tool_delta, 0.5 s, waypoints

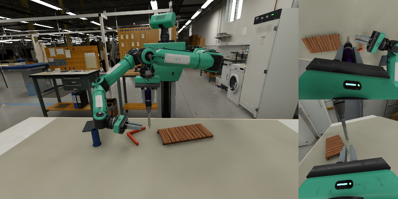R -64 382 658, 98 17 -10, -10 1 -99, 10. L -13 240 653, 0 100 0, -99 0 10, 29. Base. Camera 515, -1 33 94, 100 4 0

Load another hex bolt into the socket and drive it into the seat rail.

R488470536510472507491 L483459504500500500471 B500500500
